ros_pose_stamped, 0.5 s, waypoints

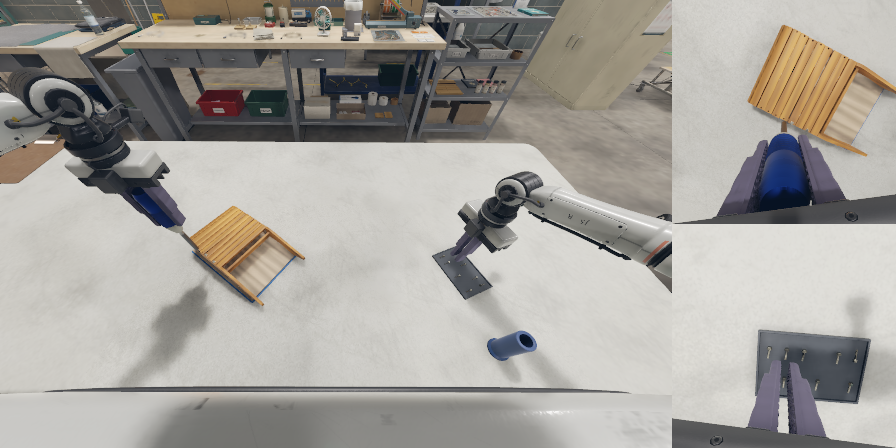R 480 -358 36, -2 5 -100, -95 -32 0, 9. L 464 378 219, 1 0 -100, -1 -100 0, 37. Base. Head 0 52. Camera 145 0 610, 62 0 -79, 0 -100 0
right_pose: {position: {x: 0.4799, y: -0.3580, z: 0.0360}, orientation: {x: -0.811, y: 0.585, z: 0.022, w: 0.017}}
right_gripper: {position: 0.0093}
left_pose: {position: {x: 0.4643, y: 0.3781, z: 0.2194}, orientation: {x: 1.000, y: -0.005, z: 0.003, w: 0.002}}
left_gripper: {position: 0.0366}
base: {forward: 0.0000, left: 0.0000, turn_left: 0.000}
head: {pan: 0.001, tilt: 0.907}

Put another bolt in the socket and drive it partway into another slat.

right_pose: {position: {x: 0.4800, y: -0.3581, z: 0.0361}, orientation: {x: -0.811, y: 0.585, z: 0.022, w: 0.017}}
right_gripper: {position: 0.0097}
left_pose: {position: {x: 0.4689, y: 0.3776, z: 0.2104}, orientation: {x: 1.000, y: -0.006, z: 0.002, w: 0.003}}
left_gripper: {position: 0.0001}
base: {forward: -0.0001, left: 0.0000, turn_left: 0.000}
head: {pan: 0.003, tilt: 0.909}
